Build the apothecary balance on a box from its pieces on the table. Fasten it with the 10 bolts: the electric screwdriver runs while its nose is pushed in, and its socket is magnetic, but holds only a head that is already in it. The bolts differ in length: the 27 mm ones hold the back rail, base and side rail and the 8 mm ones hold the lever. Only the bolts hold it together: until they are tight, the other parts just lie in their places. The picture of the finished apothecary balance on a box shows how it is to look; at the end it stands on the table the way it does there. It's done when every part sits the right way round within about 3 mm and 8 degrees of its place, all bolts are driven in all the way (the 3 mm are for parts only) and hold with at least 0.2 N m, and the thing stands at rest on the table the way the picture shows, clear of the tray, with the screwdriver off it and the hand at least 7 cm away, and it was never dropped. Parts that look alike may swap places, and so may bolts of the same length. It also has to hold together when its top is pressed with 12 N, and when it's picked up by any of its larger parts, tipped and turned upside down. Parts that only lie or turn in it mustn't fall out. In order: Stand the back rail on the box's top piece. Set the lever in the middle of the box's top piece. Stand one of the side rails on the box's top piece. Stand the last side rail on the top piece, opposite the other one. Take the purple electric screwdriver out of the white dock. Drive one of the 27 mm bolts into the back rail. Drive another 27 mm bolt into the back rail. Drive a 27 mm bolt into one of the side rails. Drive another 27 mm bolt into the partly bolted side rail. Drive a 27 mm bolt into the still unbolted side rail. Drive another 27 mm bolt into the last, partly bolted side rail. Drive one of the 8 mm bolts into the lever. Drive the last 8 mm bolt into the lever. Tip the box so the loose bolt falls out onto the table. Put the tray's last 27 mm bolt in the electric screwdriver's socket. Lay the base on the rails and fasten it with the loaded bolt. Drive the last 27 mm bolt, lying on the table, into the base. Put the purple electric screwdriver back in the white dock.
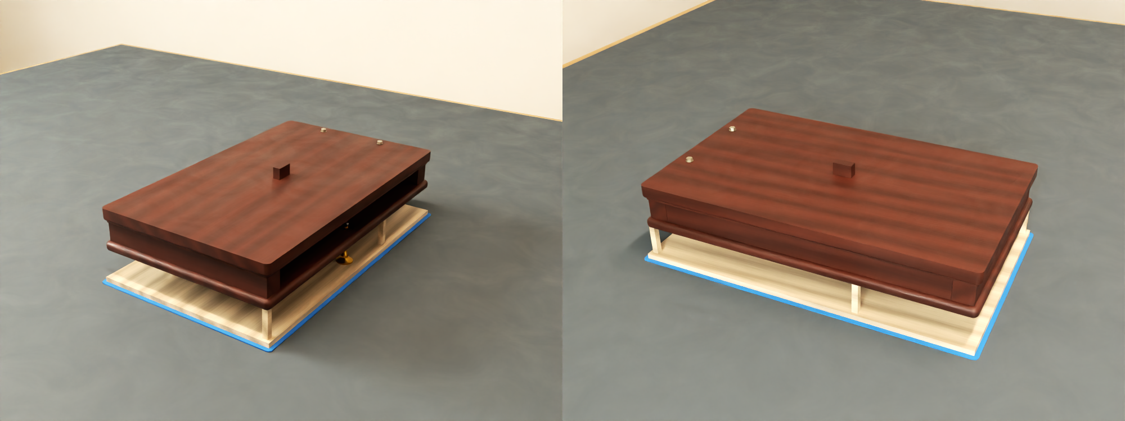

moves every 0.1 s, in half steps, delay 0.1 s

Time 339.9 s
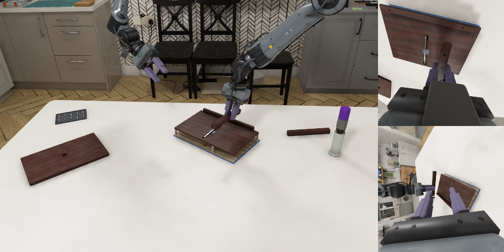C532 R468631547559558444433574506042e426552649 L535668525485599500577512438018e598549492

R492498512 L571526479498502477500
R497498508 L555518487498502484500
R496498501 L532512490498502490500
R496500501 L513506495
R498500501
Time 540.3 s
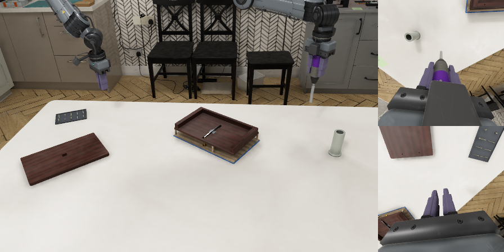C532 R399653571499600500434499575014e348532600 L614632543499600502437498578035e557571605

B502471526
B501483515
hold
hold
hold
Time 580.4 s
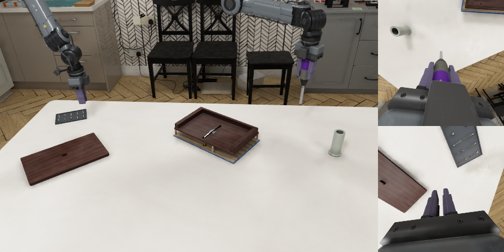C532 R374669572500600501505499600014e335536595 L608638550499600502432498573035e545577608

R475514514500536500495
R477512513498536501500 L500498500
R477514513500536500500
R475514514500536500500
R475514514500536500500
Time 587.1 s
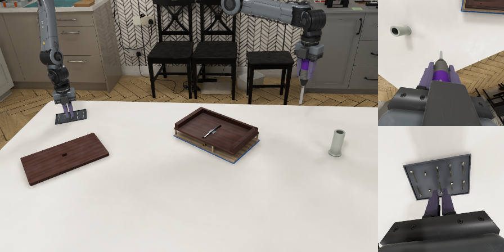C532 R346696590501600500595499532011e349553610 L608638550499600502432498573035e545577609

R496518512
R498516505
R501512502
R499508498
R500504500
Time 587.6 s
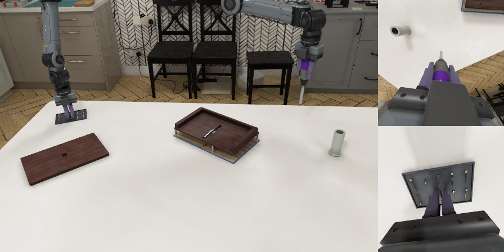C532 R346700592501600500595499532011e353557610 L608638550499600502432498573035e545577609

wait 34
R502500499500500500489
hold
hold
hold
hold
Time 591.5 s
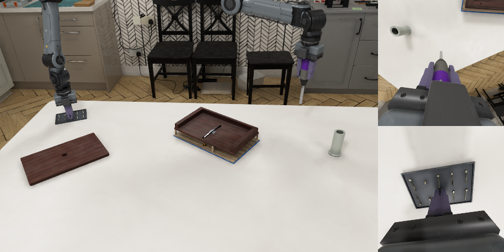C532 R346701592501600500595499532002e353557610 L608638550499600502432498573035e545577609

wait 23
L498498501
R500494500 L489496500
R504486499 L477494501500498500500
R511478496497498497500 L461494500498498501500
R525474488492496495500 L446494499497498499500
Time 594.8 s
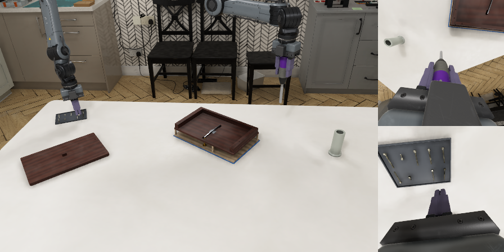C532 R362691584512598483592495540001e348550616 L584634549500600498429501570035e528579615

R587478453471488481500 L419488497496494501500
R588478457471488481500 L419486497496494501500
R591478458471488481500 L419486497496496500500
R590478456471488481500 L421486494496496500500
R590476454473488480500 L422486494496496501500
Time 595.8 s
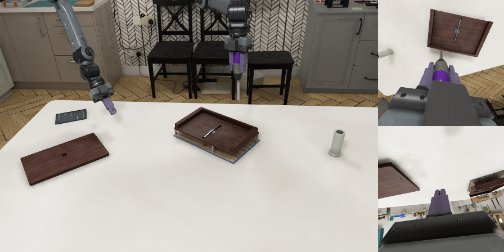C532 R412678559551567445577493564001e358558618 L540627546502600492423506563035e520577637

R589476459471488481500 L417488496496496501500
R588476457474488482500 L420486493496496501500
R588474457474488482500 L422484492496496501500
R587474460474488482500 L420484493497494499500
R591474463473488480500 L418486493497496499500
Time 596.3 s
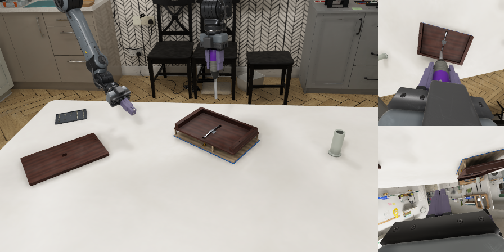C532 R436671547567541438568499573001e369567613 L517624545502599489420508559035e530577640

R592474462471488481500 L420488493496496501500
R592476462472488483500 L419490495496496501500
R590478461474488482500 L419490497496496501500
R585478465476488482500 L421488496496496501500
R572482470477490485500 L425490495497496499500
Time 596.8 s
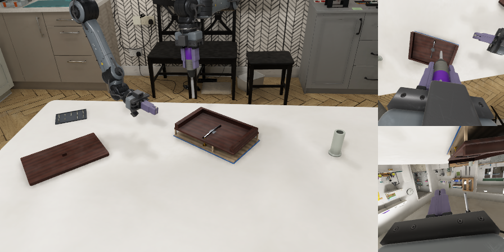C532 R462664536579511440560508580001e388577601 L495621544503599485417510555035e539578630

R555486476481492490500 L431494495497496499500
R537490484488494492500 L447502495
R522494489493496494500 L463510497499498503500
R509498495 L480514497
L492514497
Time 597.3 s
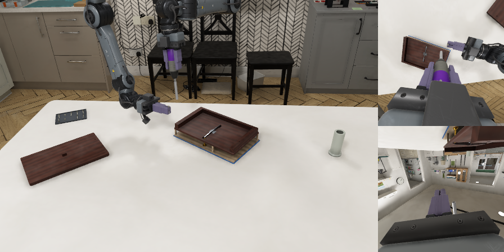C532 R473661531583496444556513582001e405579589 L480622543503599484416511552035e538579618

hold
L500502500
L502500499
hold
hold
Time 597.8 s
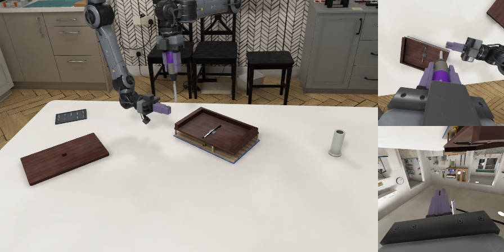C532 R473661531583496444556513582001e406579588 L479624543503599484416511553035e538579617

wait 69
L497498499
L495498498500502500500
L490498495500506500500
L483496489500512500500
L480494486500516500500
L479494485502516499500
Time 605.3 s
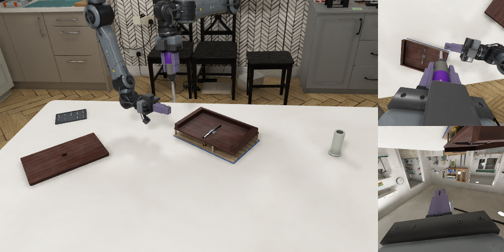C532 R473661531583496444556513582001e406579588 L477624542502599484418511557035e537579616

L480496486502516499500
L482498488500512500500
L488498492500508500500
L494496496500506500500
hold
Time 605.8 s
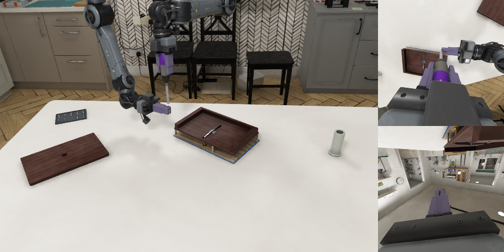C532 R473661531583496444556513582001e406579588 L472623538500599484426511567035e532579613

hold
hold
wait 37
L501502502
L505508507
L507510506
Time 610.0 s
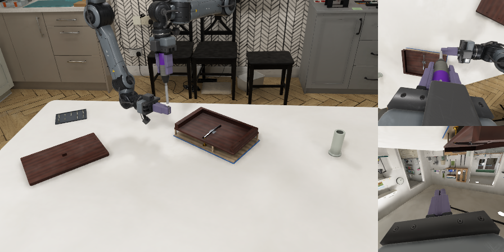C532 R473661531583496444556513582001e406579588 L472624538500599484427511568035e532579613

L503508503
L499504498
L499502496
L499502498
L500504500
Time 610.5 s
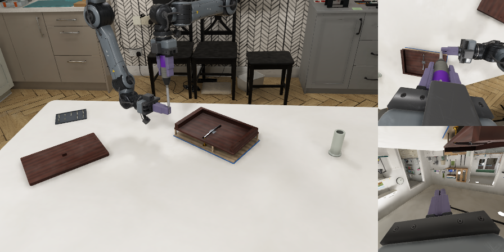C532 R473661531583496444556513582001e406579588 L473626539500599484427511568035e533579613

hold
L498500501
L497498499
L501498497
L501500497
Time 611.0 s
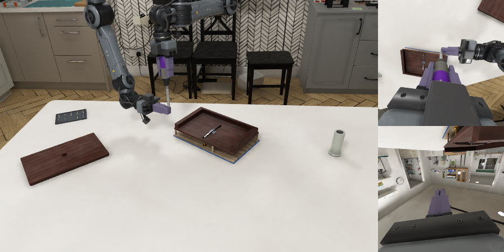C532 R473661531583496444556513582001e406579588 L473626539501599484427511568035e534579612

L500502500
L500502500
hold
R502498499 L500500500
hold
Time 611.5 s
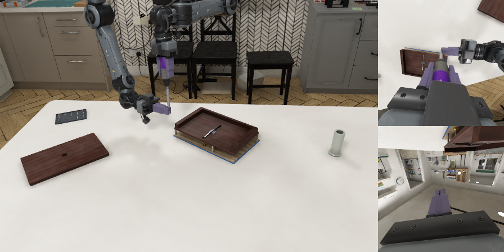C532 R473661531583497444556513582001e406579588 L473627539500599484427511568035e533579612

hold
hold
hold
hold
hold
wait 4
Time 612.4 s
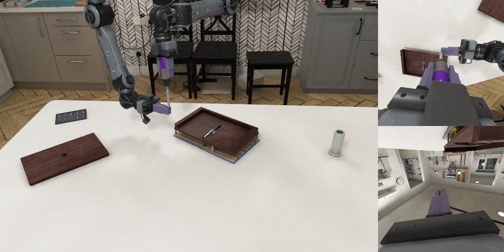C532 R473661531583497444556513582001e406579588 L473627539501599484427511567035e534579612

hold
hold
hold
hold
hold
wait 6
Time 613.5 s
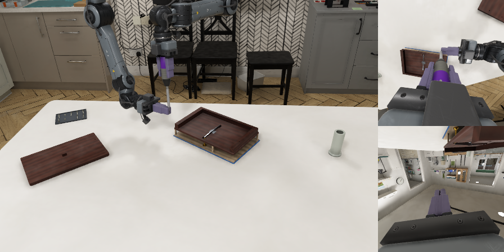C532 R473661531583497444556513582001e406579588 L473627539501599484427511567035e534579612

hold
hold
hold
hold
hold
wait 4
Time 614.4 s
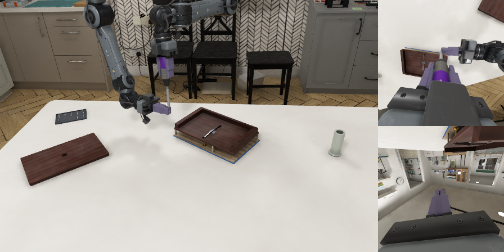C532 R473661531583497444556513582001e406579588 L473627539501599484427511567035e534579612

hold
hold
hold
hold
hold
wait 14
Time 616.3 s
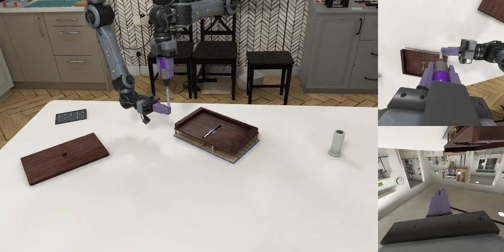C532 R473661531583497444556513582001e406579588 L473627539501599484427511567035e534579612

hold
hold
hold
hold
hold
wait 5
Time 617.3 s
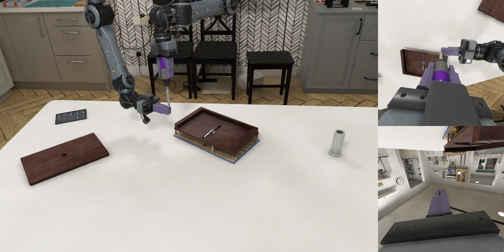C532 R473661531583497444556513582001e406579588 L473627539501599484427511567035e534579612

hold
hold
hold
hold
hold
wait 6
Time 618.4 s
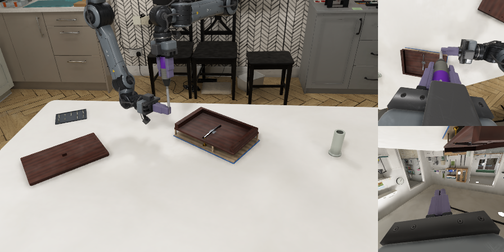C532 R473661531583497444556513582001e406579588 L473627539501599484427511567035e534579612

R500500500500500500514
R500500500500500500512
hold
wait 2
R500500500
R498500501
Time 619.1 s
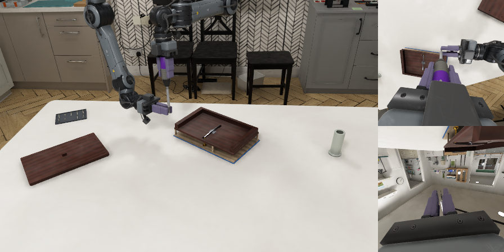C532 R474661531583497444556513582013e406579588 L473627539500599484427511568035e534579612

R496500501
R493500505
R487500510 L502498499
R476502516501502502500 L506498500
R461506522506504504500 L516498502502500499500
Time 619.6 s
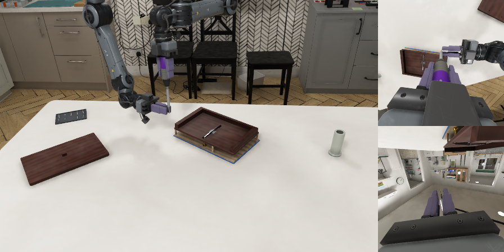C532 R472661533583497444556513582013e404579590 L473627539500599484427511568035e534579612

R446510527511504506500 L527500502
R432514529517508511500 L541504501503500501500
R425520529522510513500 L557506497504500500500
R422524532525512514500 L563510503
R422526532525512516500 L566510504504500499500
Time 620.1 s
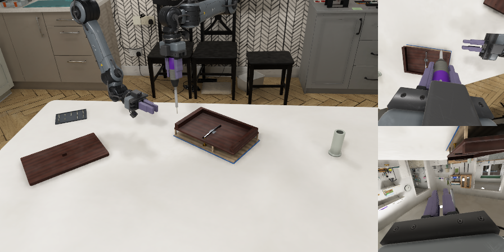C532 R456664540579511440560508580013e387576601 L482628539500599487427509568035e534579618

R426524535526512518500 L569512501
R429522534528512517500e442470538 L568512497504500500500
R431522533528512517500 L568512499504500500500
R429522532525514516500 L567512502504500500500
R426522535525514516500 L570512498504500499500
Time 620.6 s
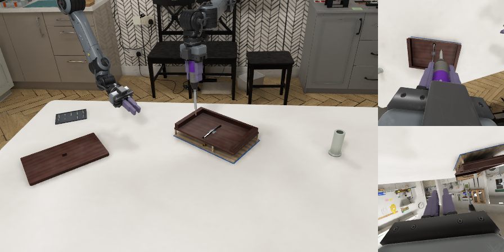C532 R436671549568539438568498573013e371568613 L501632539499600491427506568035e533579627

R424524536528512517500 L570512498504500499500
R423522534528512517500 L568510499504498500500
R426522537526512518503 L566510500504498500500
R426524537526512518500 L566508500504500499500
R424524536526512518500 L566506500504500499500
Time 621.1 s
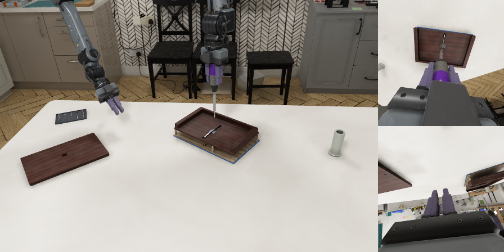C532 R415677559552564444578492562013e361560620 L520636539499600495427503568035e529579630

R421524535528512517500 L568506499504500500500
R421524535528514517496 L571508500504500500500
R421526535526514518500e478482493 L573510500504500499500
R423528539525512516495 L571510500504500499500
R423524539528512517505 L566512498504500499500
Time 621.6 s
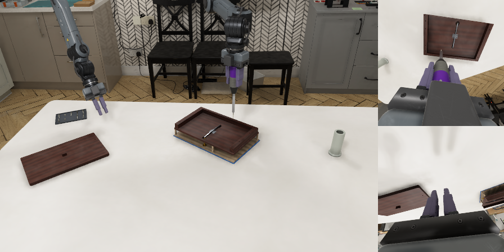C532 R393684570533584458586491550016e354554620 L540639539499600499427500568035e526579626

R423520540528512517500 L555514498504500499500
R421520539528512517500 L543518500
R422520541528512517500 L526520501
R424516536528512517500 L511522502500500500500
R430514536526512518500 L501518502
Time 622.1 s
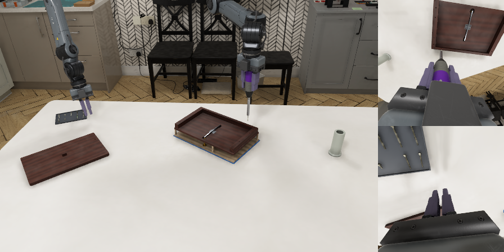C532 R371690581515597479593493537011e350551618 L553644539500600502427499568035e530579622

R438514533523510515500 L498512501
R447514529520508512500 L500506500
R462510517514506509500
R478506511508504505500 L500500500
R491502505505502502500
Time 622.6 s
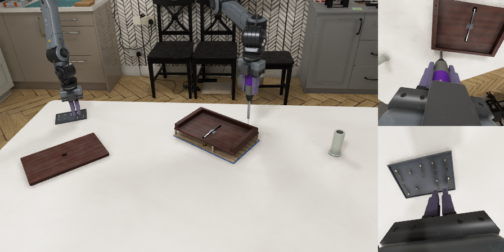C532 R355694589502600498596499527011e349552614 L553647539500600502427499568035e533579623

hold
hold
hold
hold
hold
hold
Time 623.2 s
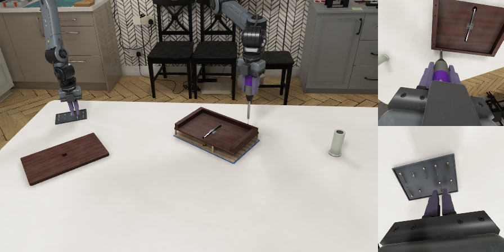C532 R354694590501600500596499527011e349552614 L553647539500600502427499568035e533579623

hold
hold
hold
hold
hold
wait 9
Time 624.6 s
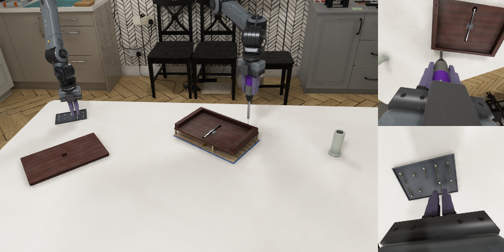C532 R354694590501600500596499527011e349552614 L553647539500600502427499568035e533579623

hold
hold
hold
hold
hold
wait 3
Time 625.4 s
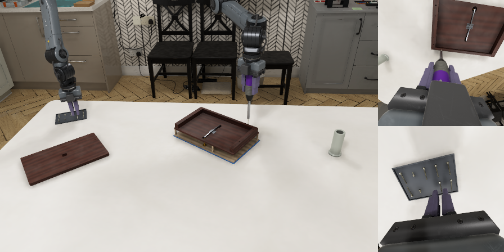C532 R354694590501600500596499527011e349552614 L553647539500600502427499568035e533579623

hold
hold
hold
hold
hold
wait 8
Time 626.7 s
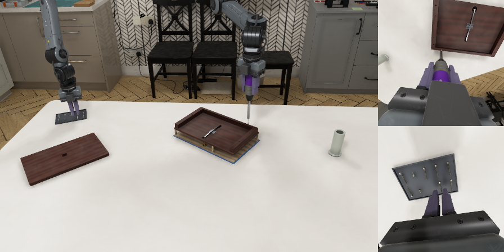C532 R354694590501600500596499527011e349552614 L553647539500600502427499568035e533579623

hold
hold
hold
hold
hold
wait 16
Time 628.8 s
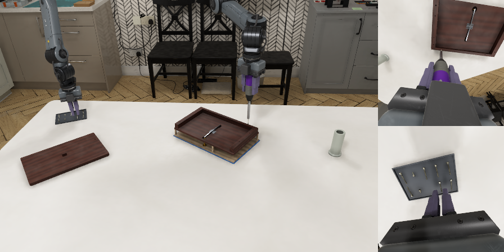C532 R354694590501600500596499527011e349552614 L553647539500600502427499568035e533579623

hold
hold
hold
hold
hold
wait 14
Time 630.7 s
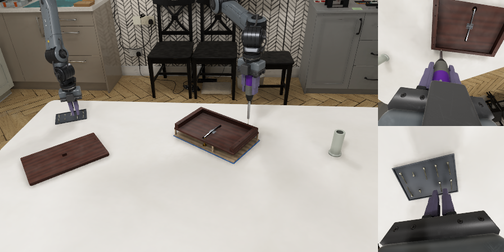C532 R354694590501600500596499527011e349552614 L553647539500600502427499568035e533579623

hold
hold
hold
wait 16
R500506500 L497500499
R503512501
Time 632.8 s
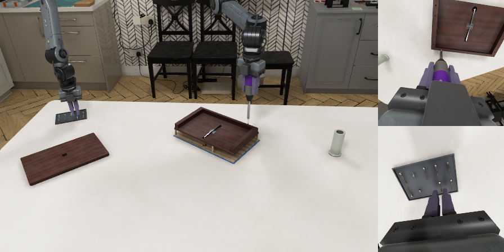C532 R354694590501600500596499527011e349552614 L553647539500600502427499568035e533579623

R503518503 L497504499
R501522504 L500506500
R498520501
R498514501 L500500500501500502500
R499510498
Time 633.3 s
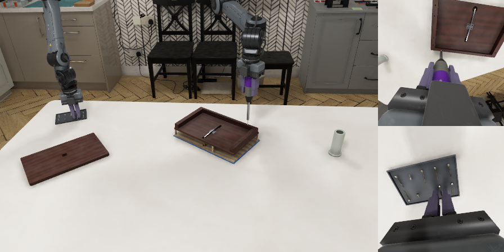C532 R354699591501600500596499527011e353556612 L553649539500600502427499568035e534579623

R500506500
R500504500
hold
hold
hold
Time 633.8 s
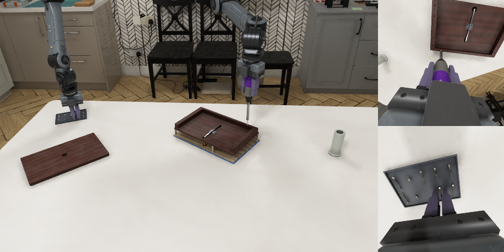C532 R354701591501600500596499527011e354558612 L553649539499600502427498568035e534579623

hold
hold
hold
hold
hold
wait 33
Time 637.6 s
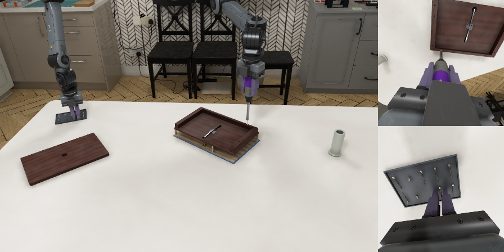C532 R354701591501600500596499527011e354558612 L553649539499600502427498568035e534579623

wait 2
L502500499
L502504499
L502510499
L502514499
L502512499
L502508499
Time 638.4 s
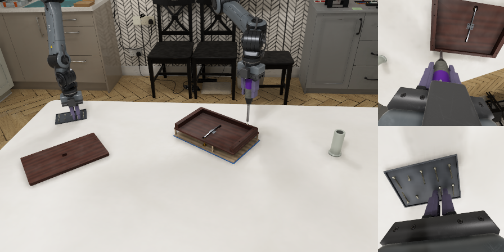C532 R354701591501600500596499527011e354558612 L553651539499600502427498568035e535579623

L502506499
L502504499
hold
hold
hold
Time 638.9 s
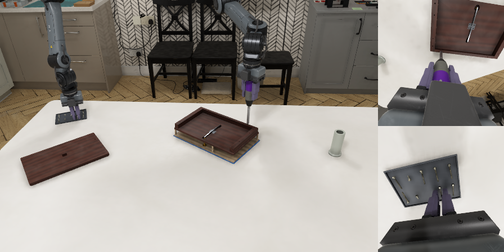C532 R354701591501600500596499527011e354558612 L553653539499600502427498568035e536579622

hold
hold
hold
hold
hold
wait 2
